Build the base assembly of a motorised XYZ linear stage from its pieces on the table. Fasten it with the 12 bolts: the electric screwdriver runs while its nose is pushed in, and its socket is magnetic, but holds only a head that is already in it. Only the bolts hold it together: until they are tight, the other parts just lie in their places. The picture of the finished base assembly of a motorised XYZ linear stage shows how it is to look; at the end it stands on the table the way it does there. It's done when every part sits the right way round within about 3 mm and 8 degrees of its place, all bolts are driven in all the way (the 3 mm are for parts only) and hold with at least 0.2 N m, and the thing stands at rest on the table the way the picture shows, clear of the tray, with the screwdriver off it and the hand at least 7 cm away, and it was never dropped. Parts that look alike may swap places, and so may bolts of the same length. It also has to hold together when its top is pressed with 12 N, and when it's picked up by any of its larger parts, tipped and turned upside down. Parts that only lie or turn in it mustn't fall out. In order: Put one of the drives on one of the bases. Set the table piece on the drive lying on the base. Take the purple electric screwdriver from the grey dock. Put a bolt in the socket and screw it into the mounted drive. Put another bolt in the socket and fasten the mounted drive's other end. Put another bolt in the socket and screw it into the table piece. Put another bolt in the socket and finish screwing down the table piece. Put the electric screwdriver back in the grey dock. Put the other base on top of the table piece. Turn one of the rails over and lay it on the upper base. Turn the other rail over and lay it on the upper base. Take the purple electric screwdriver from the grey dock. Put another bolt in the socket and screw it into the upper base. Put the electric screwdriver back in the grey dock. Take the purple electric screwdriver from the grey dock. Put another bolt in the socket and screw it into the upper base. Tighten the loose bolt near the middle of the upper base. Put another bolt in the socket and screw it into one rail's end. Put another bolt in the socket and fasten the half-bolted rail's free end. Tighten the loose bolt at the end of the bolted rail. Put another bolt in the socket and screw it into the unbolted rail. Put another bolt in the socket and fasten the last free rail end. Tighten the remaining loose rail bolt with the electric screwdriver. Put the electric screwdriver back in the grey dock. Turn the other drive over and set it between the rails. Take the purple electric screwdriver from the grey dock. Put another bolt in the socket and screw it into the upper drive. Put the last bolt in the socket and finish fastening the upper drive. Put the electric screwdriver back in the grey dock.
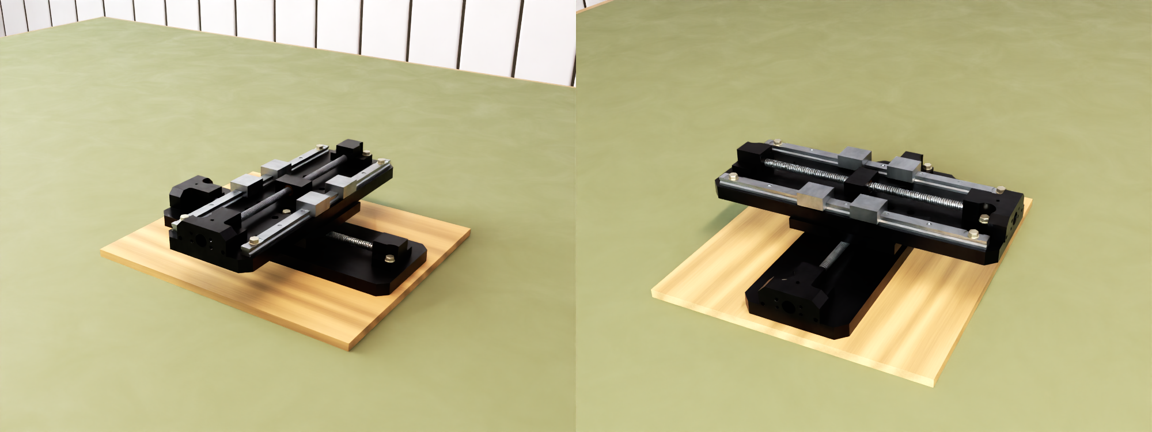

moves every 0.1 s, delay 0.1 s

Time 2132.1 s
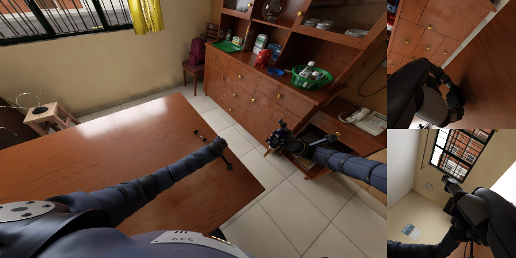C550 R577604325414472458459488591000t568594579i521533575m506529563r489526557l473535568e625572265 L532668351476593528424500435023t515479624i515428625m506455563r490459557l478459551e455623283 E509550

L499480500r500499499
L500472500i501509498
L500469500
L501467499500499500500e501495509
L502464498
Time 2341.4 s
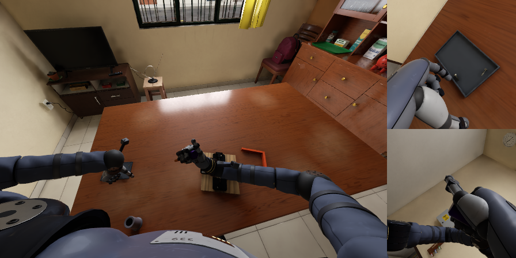C550 R487597296435455439466445577000t564597578i521537580m505535575r489533570l472540572e591603280 L411661308522597498597478492050t515498624i515409625m506457574r490460566l479461559e367568270 E509550

L501510503
L502505505
L503502505
L503500506
L503500507
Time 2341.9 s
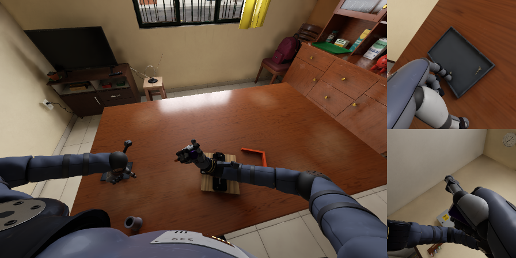C550 R487597296435455439466445577000t564597578i521537580m505535575r489533570l472540572e590603280 L411666309522597498597478492050t515498624i515409625m506457574r490460566l479461559e369571273 E509550

L503500507
L503500506
L504500506
L504498506
L502493504
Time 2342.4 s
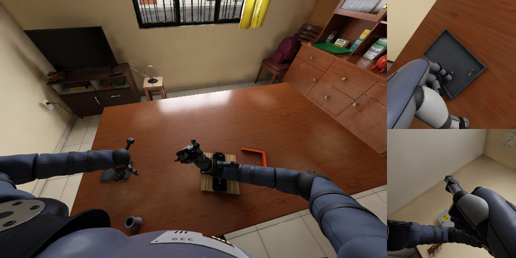C550 R487597296435455439466445577000t564597578i521537580m505535575r489533570l472540572e591603280 L413667313522597498597478492050t515498624i515409625m506457574r490460566l479461559e370573275 E509550

L500487501t500503500i500497500
L499484500t500504500i500496500
L500484501
L500486501
L500488501
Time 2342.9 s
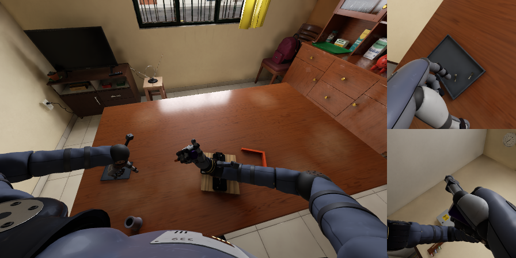C550 R487597296435455439466445577000t564597578i521537580m505535575r489533570l472540572e591603280 L413660315522597498597478492055t515501624i515405625m506457574r490460566l479461559e369570274 E509550

L500493500
hold
hold
hold
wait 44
Le499506495
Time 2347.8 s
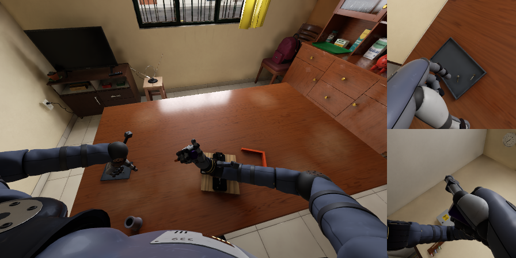C550 R487597296435455439466445577000t564597578i521537580m505535575r489533570l472540572e591603280 L413657315522597498597478492056t515502624i515405625m506457574r490460566l479461559e369569274 E509550

Le499511491
Le500512490
Le500511491
Le500512490
Le501514490
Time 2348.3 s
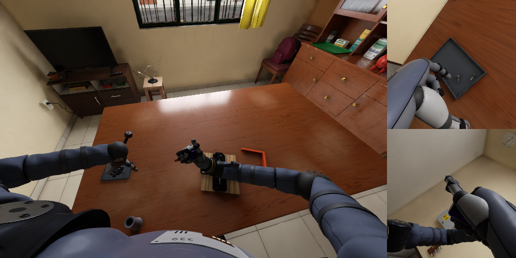C550 R487597296435455439466445577000t564597578i521537580m505535575r489533570l472540572e591603280 L413657315522597498597478492056t515502624i515405625m506457574r490460566l479461559e368573270 E509550

Le501515489
Le502516488
Le503517487
Le505519486
L501500500e506522484
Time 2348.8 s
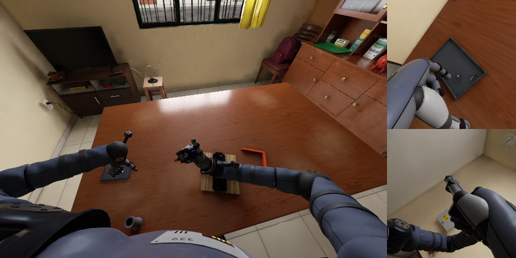C550 R487596296435455439466445577000t564597578i521537580m505535575r489533570l472540572e591603280 L413657315522597498597478492056t515502624i515405625m506457574r490460566l479461559e369581264 E509550

Le508524483
Le510527482
L500500500500500500500e513529480
Le516530480
Le515524484
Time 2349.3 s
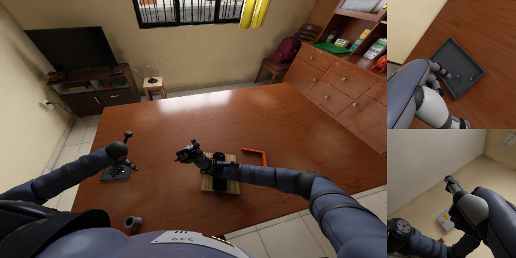C550 R487597296435455439466445577000t564597578i521537580m505535575r489533570l472540572e591603280 L414657315523597498597477492056t515502624i515405625m506457574r490460566l479461559e374594254 E509550

hold
L500500500
hold
hold
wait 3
L499500500499503498500t500495500i500506499
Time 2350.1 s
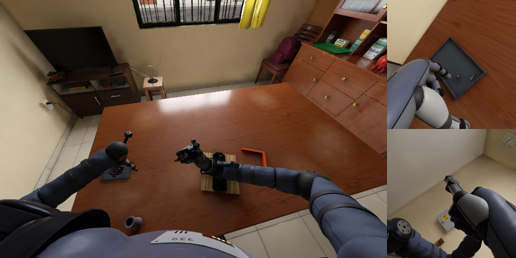C550 R487597296435455439466445577000t564597578i521537580m505535575r489533570l472540572e591603280 L413657315523597498597477492056t515502624i515405625m506457574r490460566l479461559e378600250 E509550

L497501501498512492500t501491496i500513488
L494501503496520486500t500488488i500513485
L493501503496524484500t501487483i501510485
L493501504497525483500t500490486i501510492
L494502504499525483500t501488492i502511497
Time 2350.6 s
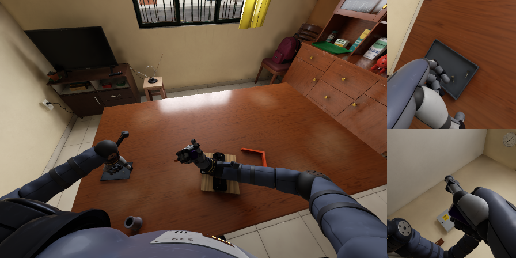C550 R487597296435455439466445577000t564597578i521537580m505535575r489533570l472540572e591603280 L412658315537592486587461470034t516488614i515421611m506457574r490460566l479461559e372591248 E509550

R500499500 L494501504501525484500t501490498i502511500
L494501503504525485500t501489499i501512500
L493502503507525485500i500505500
L494503502509525485500t501495500i501505500e499499488
L495502502510524486500t500495500i500503500
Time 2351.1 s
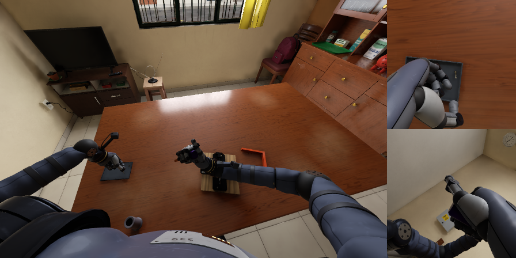C550 R487597296435455439466445577000t564597578i521537580m505535575r489533570l472540572e590603280 L409658317551580468549442435010t517472606i518437608m506457574r490460566l479461559e367581244 E509550

L495502502512524487500t500501500i500502499
L494502502514524488500t500497497i501508496m500500498r500500498l500500499
L495503501515524490500t501491495i503514493m500500497r500500497l500500497
L495502502517524492500t502486493i503515492m500500497
L495503502518525494500t500504502i499494503m500500499r500500499l501500500
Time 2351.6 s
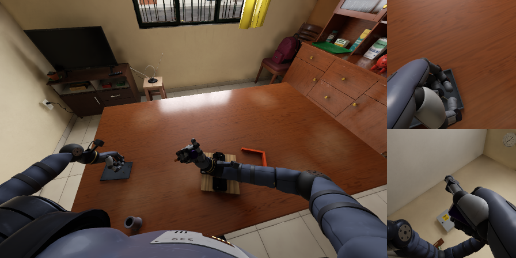C550 R487596296435455439466445577000t564597578i521537580m505535575r489533570l472540572e591603280 L406659318553576462502454411000t518466604i520446605m506457572r490460565l479461558e369586239 E509550

L496504501517525496500t499503503m500500503r500500502l500500502
L496503501517525498500m500500502
L497503500518525499500t500500501m500500502l500500502
L497504500517525502500t500500501
L497506500516524504500r500500501
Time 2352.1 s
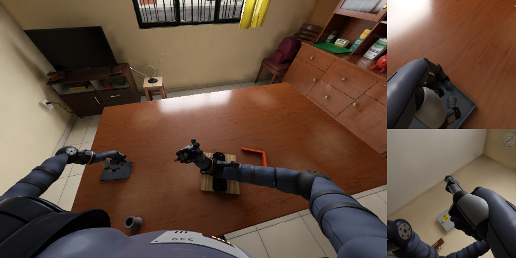C550 R487596296435455439466445577000t564597578i521537580m505535575r489533570l472540572e591603280 L404661319542584466458485411002t517465605i519440607m506457573r490460565l479461559e373594239 E509550

L497506501516524507500
L498507500515524508500
L498506500513522508500
L498505500511518506500
L498503500508512505500
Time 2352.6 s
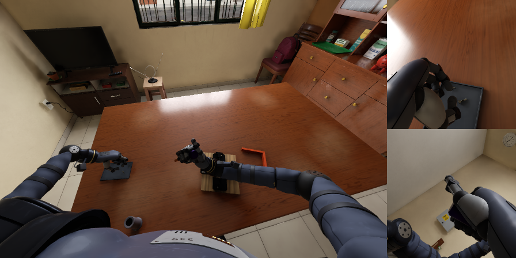C550 R487596296435455439466445577000t564597578i521537580m505535575r489533570l472540572e591603280 L401665319519596478424500435002t517466606i519440607m506457574r490460566l479461560e375597242 E509550

L499502499505507503500
hold
hold
L500500500500500500500
hold
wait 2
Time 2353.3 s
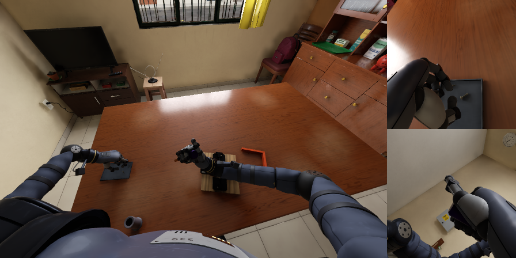C550 R487596296435455439466445577000t564597578i521537580m505535575r489533570l472540572e591603280 L400666320511598484416501445002t517466606i519440607m506457574r490460566l479461560e375597242 E509550

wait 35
L502504497500501500500
L505511493501503499500
L505514493502503498500
L503513495
L501511498501501500500
L500509499
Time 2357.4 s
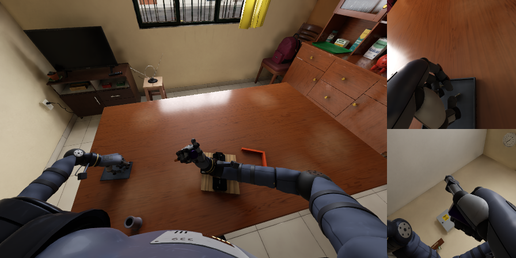C550 R487596296435455439466445577000t564597578i521537580m505535575r489533570l472540572e591603280 L402671317513598485415503448002t517466606i519440607m506457574r490460566l479461560e377600241 E509550

L500506500
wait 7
Lt500501501
hold
hold
hold
hold
hold
L500501499
hold
hold
L500502499
Lt500498499i500502499r500500499l500500499
Lt500496498i500504498m500500497r500500497l500500497
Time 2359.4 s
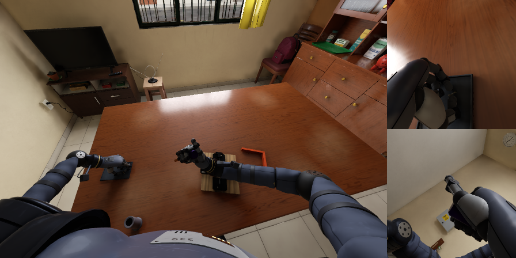C550 R487596296435455439466445577000t564597578i521537580m505535575r489533570l472540572e591603280 L402674317512598486414503449002t517465606i519440607m506457574r490460566l479461560e378601241 E509550

Lt501495498i501505498
Lt501496498i501504498m500500497r500500497l501500497
Lt500497499i500503499m500500497r500500497l501499498
L501500500t500498500m500500497l501499498
L501501500t500498500i500502500m500500497r500500497l500500498
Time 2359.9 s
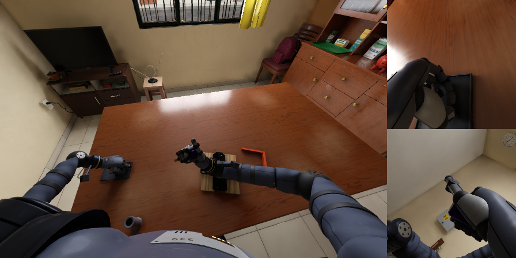C550 R487596296435455439466445577000t564597578i521537580m505535575r489533570l472540572e591603280 L402674317512598486414503449000t518460603i519445605m506457570r491460562l479460556e378601241 E509550

Lt500497500i500503500m500500497r500500497l500500498
Lm500500497l500500498
Lm500500497r499499498l500500498
L500502500m500499498r499499498l500499498
Lt501496499i501504499m500499498
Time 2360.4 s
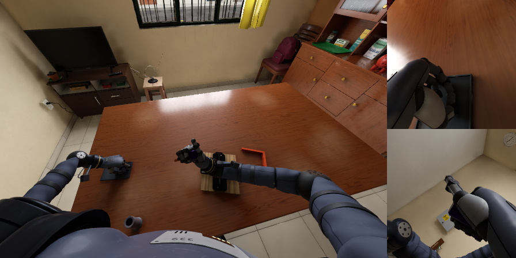C550 R487596296435455439466445577000t564597578i521537580m505535575r489533570l472540572e591603280 L402674317512598486414503449000t518460604i519446606m506457565r490460558l479460553e378601241 E509550

Lr500499499
Li501504498m500499499l500499499
Lr500498499
L500501499
hold
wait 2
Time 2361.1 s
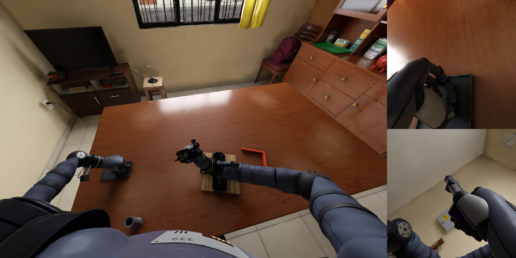C550 R487596296435455439466445577000t564597578i521537580m505535575r489533570l472540572e591603280 L402674317512598486414503449000t518460605i519446607m506455563r490458556l478458551e378601241 E509550

hold
L500502500
hold
Le513515496
hold
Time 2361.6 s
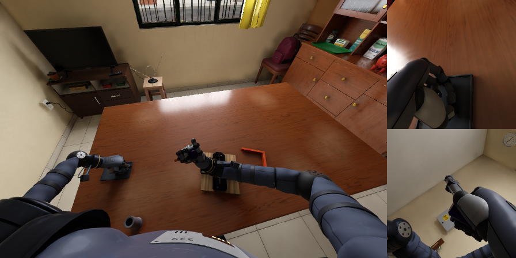C550 R487596296435455439466445577000t564597578i521537580m505535575r489533570l472540572e590603280 L402674317512598486414503449000t518459605i519446607m506455563r490457556l478458551e378601241 E509550

L500501499t500496498
L500499499
L500496499
L500492500t500495498
L500489500
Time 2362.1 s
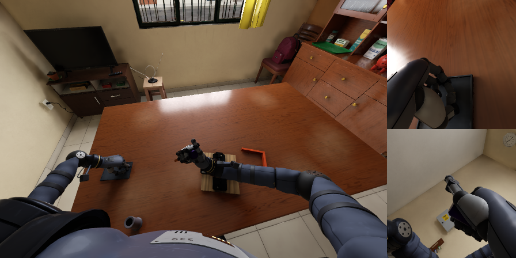C550 R487596296435455439466445577000t564597578i521537580m505535575r489533570l472540572e591603280 L402673317512598486414503449000t518459605i519446607m506455563r490457556l478458551e381605240 E509550

L500490500
L500493500i500505498
hold
hold
hold
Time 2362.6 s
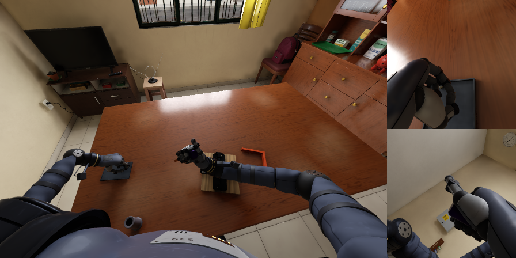C550 R487596296435455439466445577000t564597578i521537580m505535575r489533570l472540572e591603280 L402669317512598486414503449000t518459605i519446607m506455563r490457556l478458551e380603239 E509550

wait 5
L500500500500504500500
L499500500500510500500
L498500500500513500500
L499500500500514500500
L499500500500514501500
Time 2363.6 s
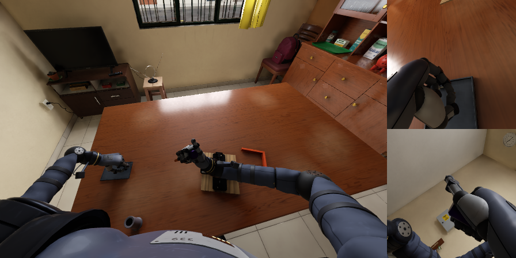C550 R487596296435455439466445577000t564597578i521537580m505535575r489533570l472540572e591603280 L402670317511598485409503459000t518459606i519446607m506455563r490457556l478458551e379603243 E509550

L499500500500514501500
L499500500499513501500
L499499501499513500500
L499500501500514500500
L500501500500514501500
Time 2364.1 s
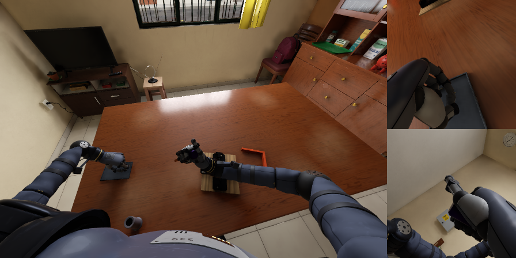C550 R487596296435455439466445577000t564597578i521537580m505535575r489533570l472540572e591603280 L401670317505598482401502483000t518459606i519446607m506455563r490457556l478458551e379602251 E509550

L500500500500513501500
L499499500500513500500
L499500500500513500500
L499500500500514501500
L499500500500514501500
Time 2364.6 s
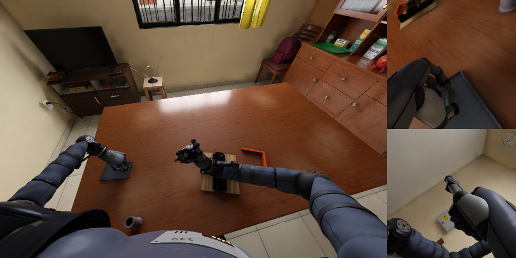C550 R487596296435455439466445577000t564597578i521537580m505535575r489533570l472540572e591603280 L400670317500598482400502509000t518459606i519446607m506455563r490457556l478458551e380602258 E509550

L500500500500513501500
L500500499499513501500
L499500499499514500500i501505497
L499503500500512500500
L499506500500510500500
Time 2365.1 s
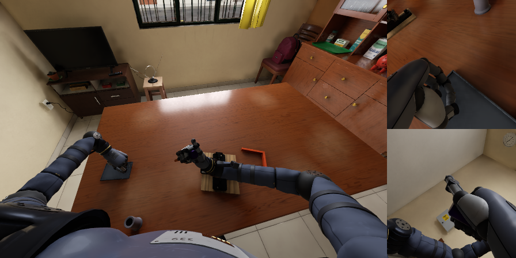C550 R487596296435455439466445577000t564597578i521537580m505535575r489533570l472540572e591603280 L400670317494598482406500534000t518459606i519446607m506455563r490457556l478458551e381601264 E509550

L500505499500506500500
hold
hold
hold
hold
hold
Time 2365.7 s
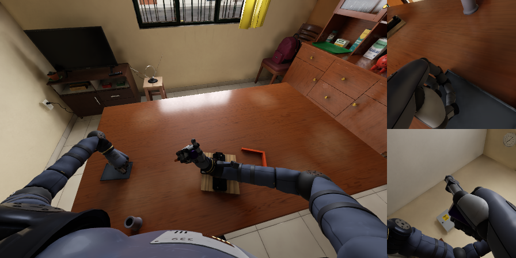C550 R487596296435455439466445577000t564597578i521537580m505535575r489533570l472540572e591603280 L399672317492598483409500542000t518459606i519446607m506455563r490457556l478458551e382602266 E509550

hold
L500501500
L500503500
L500504500
L500504501
L500503501
Lt501496498i501504498
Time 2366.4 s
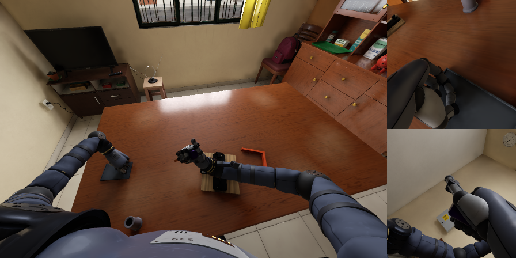C550 R487596296435455439466445577000t564597578i521537580m505535575r489533570l472540572e591603280 L399673317492598483409500542000t518459606i519446607m506455563r490457556l478458551e383603266 E509550

Lt500498499i500502499
Lt500501500i500499500
Lt500502500i500498500
Lt500503500i500497500
Lm500501503r500501502l500501501
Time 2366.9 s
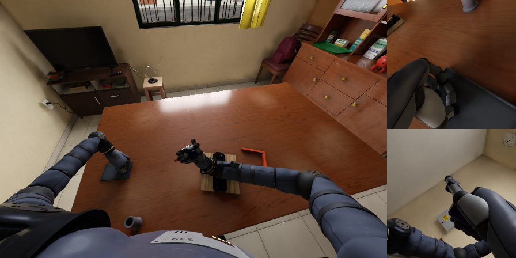C550 R487596296435455439466445577000t564597578i521537580m505535575r489533570l472540572e591603280 L399674317492598483409500542000t518460606i519446607m506455563r490457556l478458551e383603266 E509550

Lt500503500i499497500m500501506r500503503l501503503
Lt500504501i499496501r500502506l500501504
Lm500500506r500501504l500501503
Lm500500505r500500503
Lt500502500i500499500m500501503r500500502l500500502
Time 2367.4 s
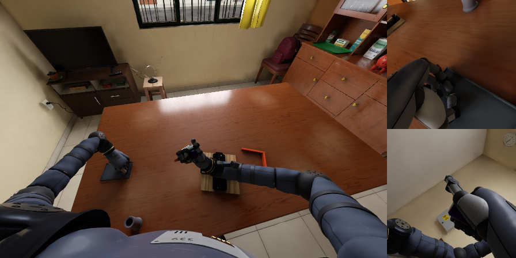C550 R487596296435455439466445577000t564597578i521537580m505535575r489533570l472540572e591603280 L399674317492598483409500542001t518465606i518440608m506456569r490460561l478460555e383603266 E509550

Lt500502500m500500502r500500502
Lr500500502
L501496500r500500502l500500502
L501490501t500500501l501501502
L502486504m500500501l501501502
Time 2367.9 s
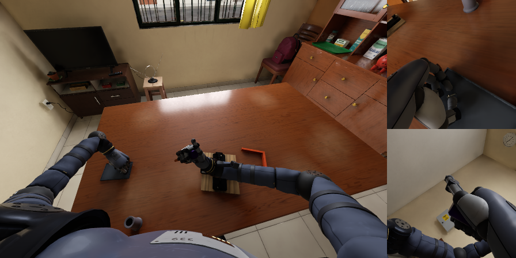C550 R487596296435455439466445577000t564597578i521537580m505535575r489533570l472540572e591603280 L400673318492598483409500542004t518467606i518439608m506457573r490460565l478460557e383603266 E509550

L504484507t500499500r500500501
L504487507l500500501
L503492505
hold
hold
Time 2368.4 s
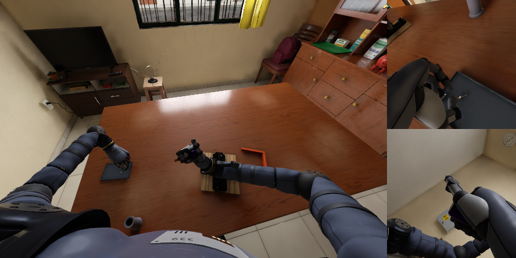C550 R487596296435455439466445577000t564597578i521537580m505535575r489533570l472540572e591603280 L401666320492598483409500542003t518466606i518439608m506457574r490460566l479461559e382601268 E509550

L500499500m500500501
L500499500
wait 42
L499500501500497500500
L493499505500487500500
L487497509500477500500
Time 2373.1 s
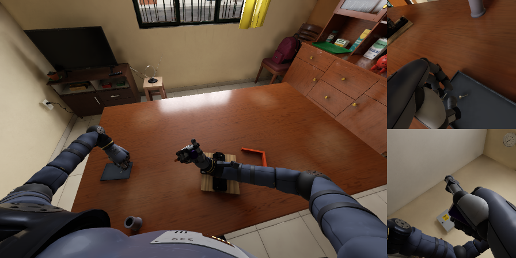C550 R487596296435455439466445577000t564597578i521537580m505535575r489533570l472540572e591603280 L401666321493598482408500539003t518466606i518439608m507457574r490460566l479461559e382601268 E509550

L484496511500473500500
L484496510500472500500i500501500
L486497509500471500500
L487497509501471500500
L488498507501472501500
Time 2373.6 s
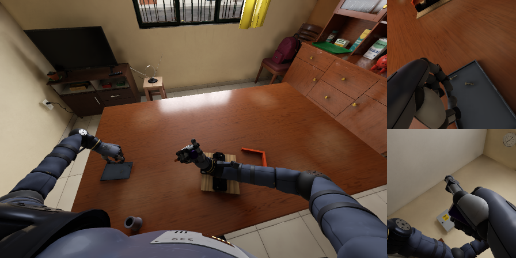C550 R487596296435455439466445577000t564597578i521537580m505535575r489533570l472540572e591603280 L393665326503598480401501488002t518466606i518440608m507457574r490460566l479461559e380600263 E509550

L490498506500472500500
L492499504500472500500
L493499504501472500500
L494499502501472500500
L495499501500472500500
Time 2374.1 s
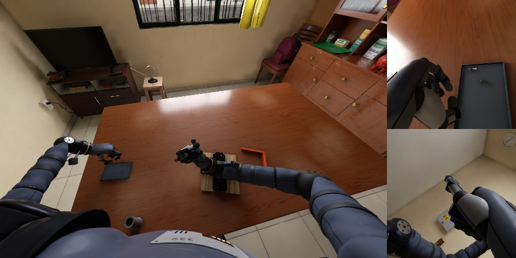C550 R487596296435455439466445577000t564597578i521537580m505535575r489533570l472540572e591603280 L388664329512598485420501440002t518466606i518440608m507457574r490460566l479461559e378601252 E509550

L496500499500472500500
L497500499501472500500
L499500497500472500500
L500500496500472500500
L501500494500472501500
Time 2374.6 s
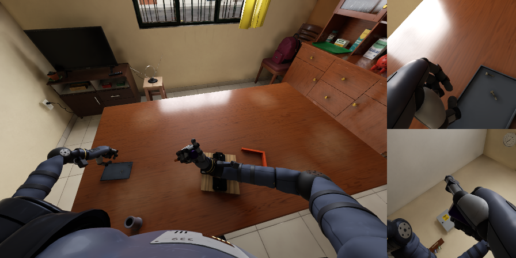C550 R487596296435455439466445577000t564597578i521537580m505535575r489533570l472540572e591603280 L387664329518598493461501408002t518466606i518440608m507457574r490460566l479461559e379602237 E509550

L502501493500472500500
L504501493501472500500
L505501492501471500500
L507501490500471500500
L507502488500472500500
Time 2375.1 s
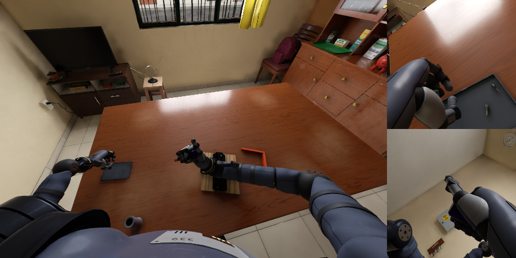C550 R487596296435455439466445577000t564597578i521537580m505535575r489533570l472540572e591603280 L388664326519598503507501400002t518466606i518440608m507457574r490460566l479461559e387607222 E509550

L509502487500472500500
L510502487499471500500
L511502486499471501500
L512503486500472501500e552520494
L512503486500475500500e535510494
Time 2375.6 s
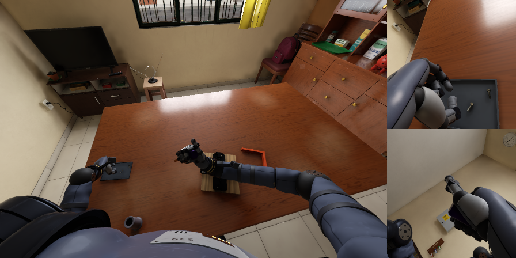C550 R487596296435455439466445577000t564597578i521537580m505535575r489533570l472540572e591603280 L394665319515598513561501421002t518466606i518440608m507457574r490460566l479461559e412621214 E509550

L510502488499479500500e520504495
L506502491499485500500e510502497
L503502495500491500500
L502501498e502500499
hold
